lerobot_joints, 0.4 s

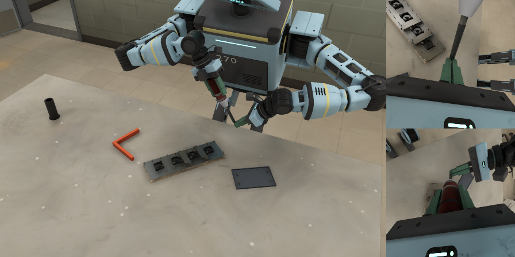R joints 107 26 -65 123 -90 82 -76, 382 16 247, 0 50 -86, 17 85 50, 36. L joints 102 60 -88 130 -84 44 -29, 381 102 125, 0 -71 -71, -100 0 0, 2. Torso joints 386. Base. Camera 1352 357 921, -70 -32 -64, -42 91 0
{"right_j1.pos": 107.3, "right_j2.pos": 26.4, "right_j3.pos": -64.8, "right_j4.pos": 122.6, "right_j5.pos": -89.6, "right_j6.pos": 82.0, "right_j7.pos": -76.5, "right_grip.pos": 33, "left_j1.pos": 101.9, "left_j2.pos": 60.3, "left_j3.pos": -88.3, "left_j4.pos": 130.1, "left_j5.pos": -84.3, "left_j6.pos": 43.9, "left_j7.pos": -28.7, "left_grip.pos": 2, "t1.pos": 386.2, "forward.pos": 0.0, "left.pos": 0.0, "turn_left.pos": 0.0}

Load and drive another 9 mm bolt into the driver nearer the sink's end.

{"right_j1.pos": 107.1, "right_j2.pos": 26.3, "right_j3.pos": -65.1, "right_j4.pos": 122.7, "right_j5.pos": -90.0, "right_j6.pos": 81.7, "right_j7.pos": -76.2, "right_grip.pos": 24, "left_j1.pos": 101.3, "left_j2.pos": 60.7, "left_j3.pos": -88.2, "left_j4.pos": 130.0, "left_j5.pos": -84.1, "left_j6.pos": 43.1, "left_j7.pos": -29.6, "left_grip.pos": 0, "t1.pos": 386.2, "forward.pos": 0.0, "left.pos": 0.0, "turn_left.pos": 0.0}
